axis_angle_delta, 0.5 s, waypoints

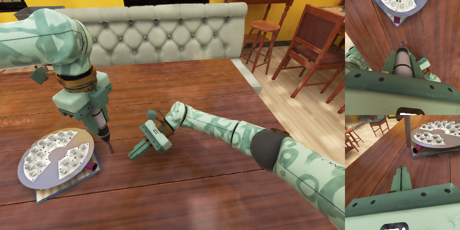R 485 76 812, -41 82 -39, 88 47 5, 2. L 484 134 981, 0 1 -100, 87 -49 -1, 32. Base. Head -8 46. Camera 177 -11 1301, 69 -10 -72, -14 -99 0

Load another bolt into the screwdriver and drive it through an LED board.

right position: -0.3 2.6 -0.8; rotation: 0.52 0.76 -0.39 6.3; gripper: 0.0
left position: -0.6 -2.0 -1.4; rotation: -0.08 0.03 1.00 4.7; gripper: 2.2
